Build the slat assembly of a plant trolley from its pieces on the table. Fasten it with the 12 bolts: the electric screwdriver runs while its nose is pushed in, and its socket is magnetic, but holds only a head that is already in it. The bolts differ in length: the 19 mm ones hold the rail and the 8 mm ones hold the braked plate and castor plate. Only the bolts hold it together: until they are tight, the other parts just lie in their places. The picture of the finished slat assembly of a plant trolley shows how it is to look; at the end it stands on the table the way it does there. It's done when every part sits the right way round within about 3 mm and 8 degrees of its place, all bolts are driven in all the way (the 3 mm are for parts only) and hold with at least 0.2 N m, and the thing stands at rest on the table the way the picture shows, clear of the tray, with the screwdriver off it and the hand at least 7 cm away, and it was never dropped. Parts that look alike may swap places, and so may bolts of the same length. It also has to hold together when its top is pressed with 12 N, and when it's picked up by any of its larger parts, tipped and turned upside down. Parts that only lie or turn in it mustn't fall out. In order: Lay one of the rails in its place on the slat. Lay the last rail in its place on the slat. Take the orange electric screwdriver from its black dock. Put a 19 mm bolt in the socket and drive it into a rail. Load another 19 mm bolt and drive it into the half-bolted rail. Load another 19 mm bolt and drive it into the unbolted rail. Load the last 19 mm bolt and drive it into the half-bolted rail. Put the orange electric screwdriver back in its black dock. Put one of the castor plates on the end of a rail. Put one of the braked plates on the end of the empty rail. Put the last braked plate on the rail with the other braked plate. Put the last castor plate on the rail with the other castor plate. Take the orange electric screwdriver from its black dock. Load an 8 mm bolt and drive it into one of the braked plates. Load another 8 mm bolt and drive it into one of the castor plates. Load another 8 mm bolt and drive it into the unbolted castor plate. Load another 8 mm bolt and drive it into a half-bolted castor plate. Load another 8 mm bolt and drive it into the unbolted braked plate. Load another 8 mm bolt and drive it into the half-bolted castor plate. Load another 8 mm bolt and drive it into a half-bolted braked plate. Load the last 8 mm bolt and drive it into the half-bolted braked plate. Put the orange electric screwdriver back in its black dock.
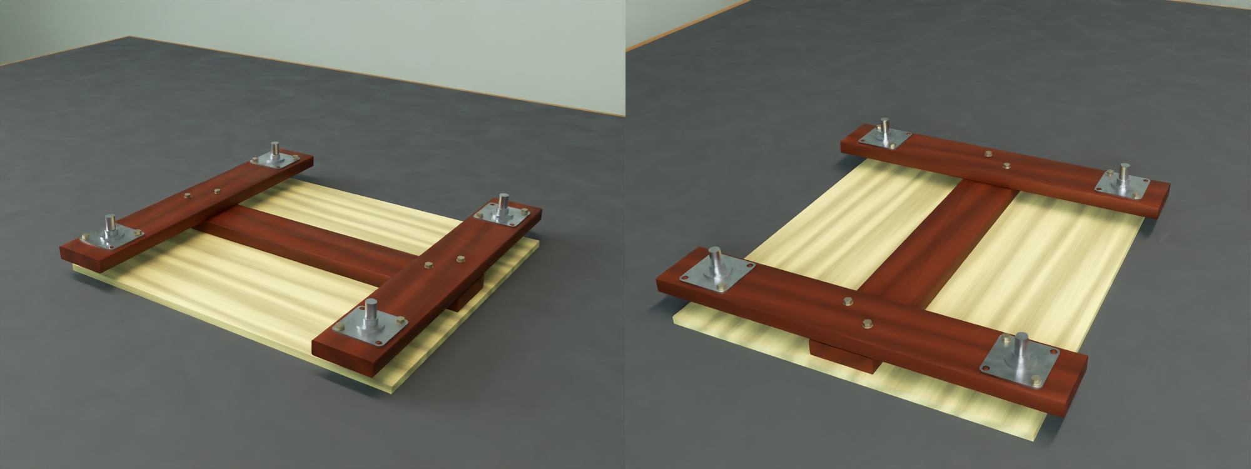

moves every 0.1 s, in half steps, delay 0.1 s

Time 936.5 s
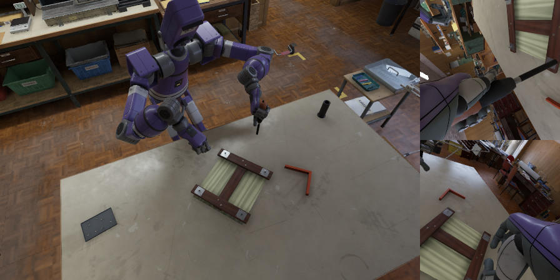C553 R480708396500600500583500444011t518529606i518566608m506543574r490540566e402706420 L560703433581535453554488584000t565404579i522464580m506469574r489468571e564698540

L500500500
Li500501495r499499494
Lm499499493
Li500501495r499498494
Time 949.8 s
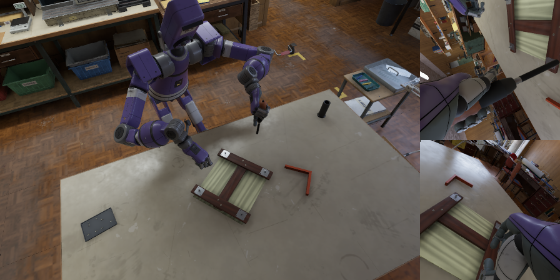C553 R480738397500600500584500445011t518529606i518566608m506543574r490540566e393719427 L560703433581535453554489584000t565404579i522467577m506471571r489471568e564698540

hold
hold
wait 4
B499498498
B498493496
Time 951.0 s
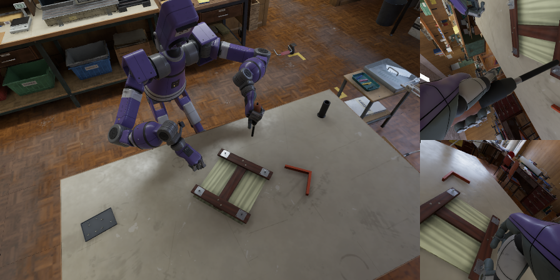C553 R471738394499600500582501443011t518529606i518566608m506543574r490540566e386719427 L551703428580535451556489582000t565404579i522467577m506471571r489471568e560698536

B491472482
B489469480
B488466478
B488464477
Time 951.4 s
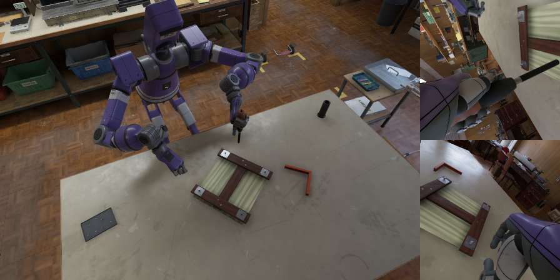C553 R453738390500600500579501439011t518529606i518566608m506543574r490540566e369719426 L535703419577535447560489580000t565404579i522467577m506471571r489471568e548698526

B487463476
B487463476
B487463476
B488464477
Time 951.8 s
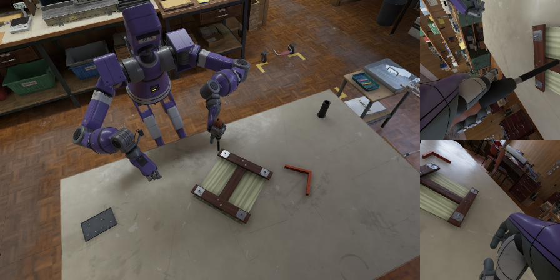C553 R423738384500600500574500433011t518529606i518566608m506543574r490540566e345719427 L507703407573535441566488575000t565404579i522467577m506471571r489471568e530698513

B488465477
B488467479
B489470481
B490472482
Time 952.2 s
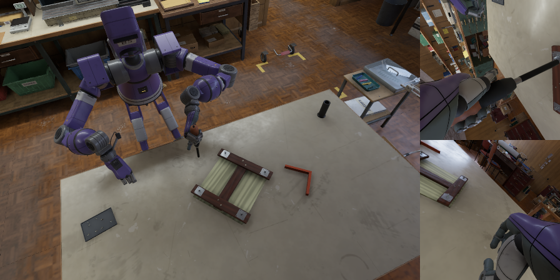C553 R401738381500600500570500429011t518529606i518566608m506543574r490540566e322719429 L486703399569535437570488571000t565404579i522467577m506471571r489471568e513698503

B492475484
B494480487
B495485490
B496489493
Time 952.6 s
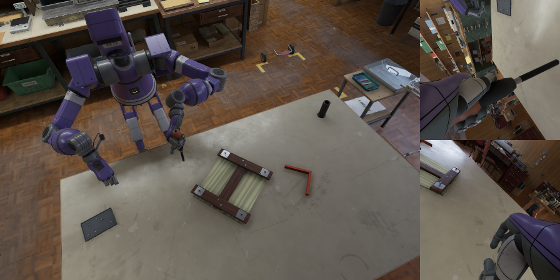C553 R381738379500600500567500425011t518529606i518566608m506543574r490540566e306719431 L467703393566535434573488567000t565404579i522467577m506471571r489471568e500698496

B498494496
hold
hold
hold
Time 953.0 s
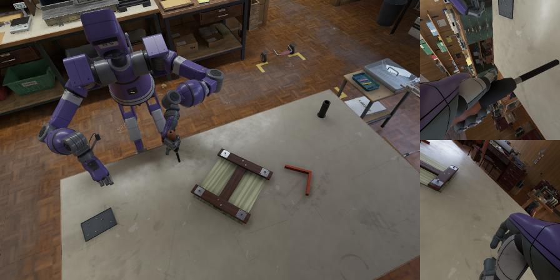C553 R377738379500600500566500425011t518529606i518566608m506543574r490540566e302719432 L464703392565535433574488566000t565404579i522467577m506471571r489471568e497698494

hold
hold
hold
hold
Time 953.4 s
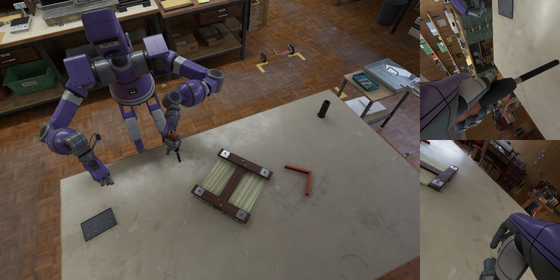C553 R377738379500600500566500425011t518529606i518566608m506543574r490540566e302719432 L464703392565535433574489566000t565404579i522467577m506471571r489471568e497698494

hold
R500500500
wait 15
Rt500503500i500497500
R495506494t500502500i500498499
R491514487500502500500t500504499i500495498m500500497r500500497
R482528474502506499500t500506498i501494497
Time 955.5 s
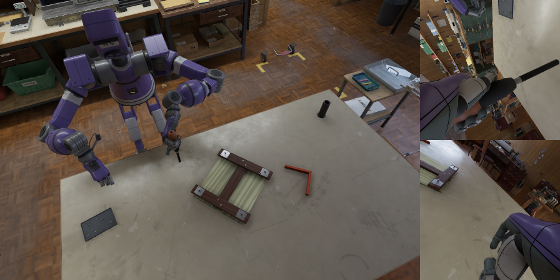C553 R377738379500600500566500425008t518530606i518564608m506543574r490540566e302719432 L464703392565535433574489566000t565404579i522467577m506471571r489471568e497698494

R475542461503510496500t500506498m501500497r500500497
R467556450502514495500t500505498i501496498m501500497r500500497
R461564439502518495500t500503499i500497500m500500497r500500497
R456566433504520495500t500502499i500497500m500500497r500500497 Lm499498493
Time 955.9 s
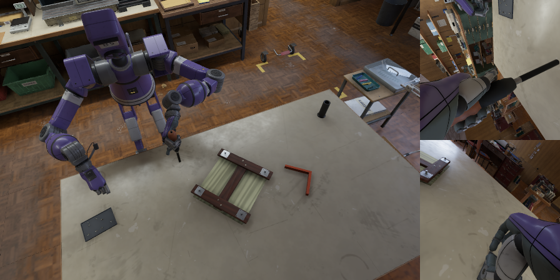C553 R372747371502600502561500420000t518537604i519558605m507543570r490540562e301722434 L464703392565535433574489566000t565404579i522467577m506471571r489471568e497698494

R452560430503518494500t500495503i499504503m500500506r500500505
R450540431502518495500
R453524432500518496500
R464530444500514496500
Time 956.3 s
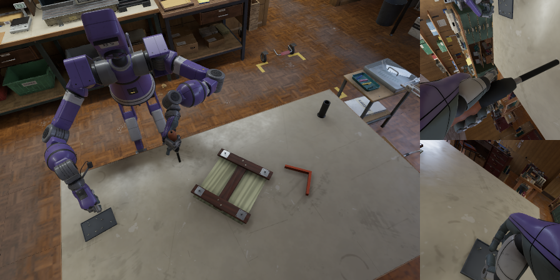C553 R364758358506600505551501414000t518536605i518559607m507543571r490540563e303724434 L464703392565535433574489566000t565404579i522467577m506471571r489471568e497698494

R478546466
R487550484500504500500
R494544492
R498532496
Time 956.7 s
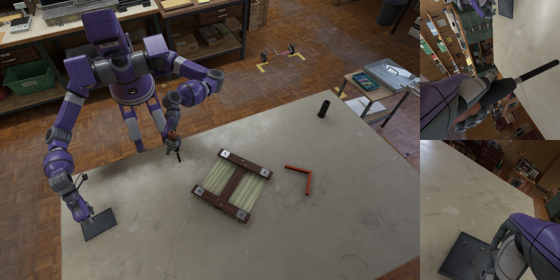C553 R356767348509599505543501410005t518533607i518561608m507543575r490540566e306725433 L464703392565535433574488566000t565404579i522467577m506471571r489471568e497698494

R499520498
hold
R498502501
hold
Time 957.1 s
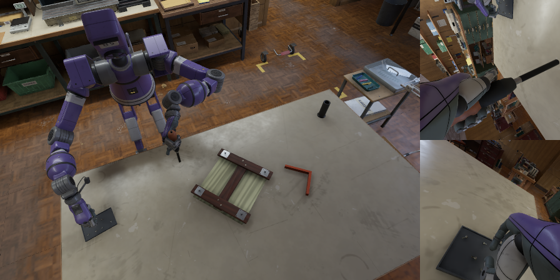C553 R356772348509600505543501410005t518533607i518561608m507543575r490540566e307726433 L464703392565535433574489566000t565404579i522467577m506471571r489471568e497698494

R500500500
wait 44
Rt500501500
R504504503500502500500i500499500
R510510506499506498500t499502500i500497500
R517520511499510498500t500502499i500498499m500500499
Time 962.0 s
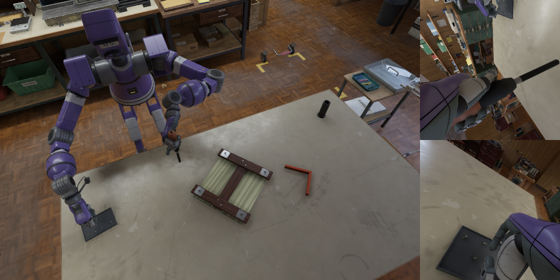C553 R356772348509600505542501409004t518533607i518561608m507543575r490540566e307727433 L464703392565535433574489566000t565404579i522467577m506471571r489471568e497698494

R521524514500512500500t500504498i501496498m500500497r500500497
R519524510500512500500t501506497i501495497
R513522507500508500500t501506497i501495498m500500497r500500497
R506518503m500500497r500500497
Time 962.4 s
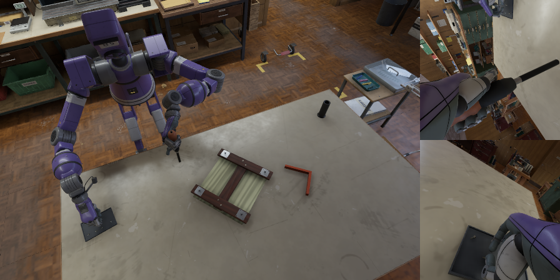C553 R360777350509599504535500406000t518537605i519557606m507543572r490540564e309730435 L464703392565535433574489566000t565404579i522467577m506471571r489471568e497698494

R501514502t500503499i500498499m500500497r500500497
R498512501t499495503i499504503m499500502r500500504
Ri499504503m500499503
R500502500
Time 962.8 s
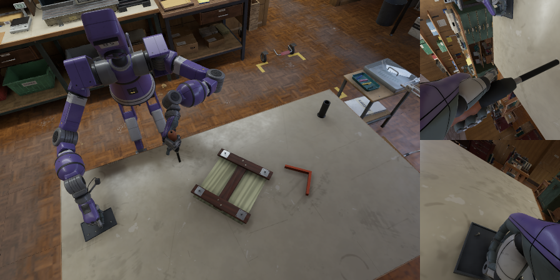C553 R361780350509599504534500406000t518541604i519555605m507543570r490540562e310731436 L464703392565535433574489566000t565404579i522467577m506471571r489471568e497698494

Rm500500502
hold
hold
Rm500501501
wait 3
R498502501
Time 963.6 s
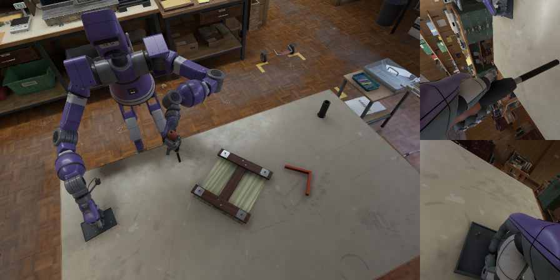C553 R361781350509599504534500406000t517536606i518558608m507543574r490540566e310731436 L464703392565535433574489566000t565404579i522467577m506471571r489471568e497698494

hold
R500502500
R500502500
hold
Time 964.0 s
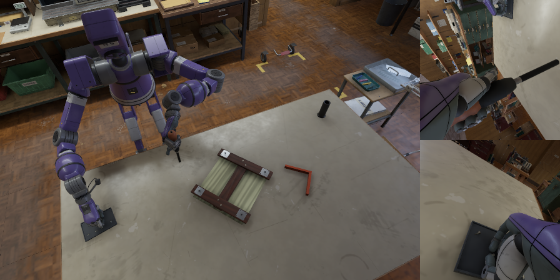C553 R361781350509599504534500406000t517536606i518558608m507543574r490540566e310731436 L464703392565535433574489566000t565404579i522467577m506471571r489471568e497698494

R500504500
hold
R497502499
R496502500
hold
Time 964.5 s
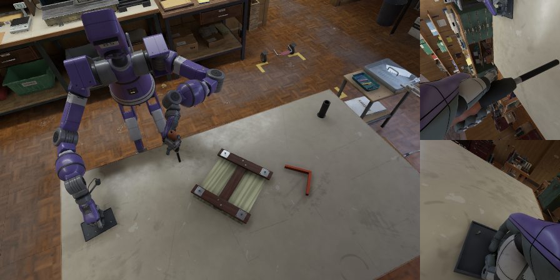C553 R361781350510599503534500406000t517536606i518558608m507543574r490540566e310731436 L464703392565535433574489566000t565404579i522467577m506471571r489471568e497698494

R497502499
Rt500502500i500497500
Rt500504500i500495500
hold
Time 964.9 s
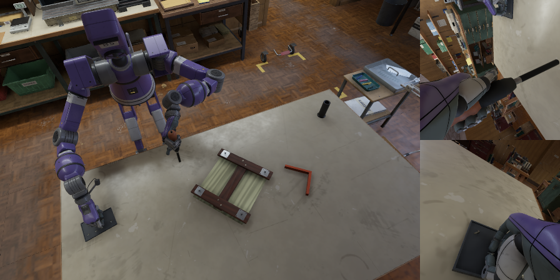C553 R360781350509599503534500406000t517536606i518558608m507543574r490540566e310731436 L464703392565535433574489566000t565404579i522467577m506471571r489471568e497698494

Ri501496500
Rt500503500i500497500
hold
Rt500499500i500499500
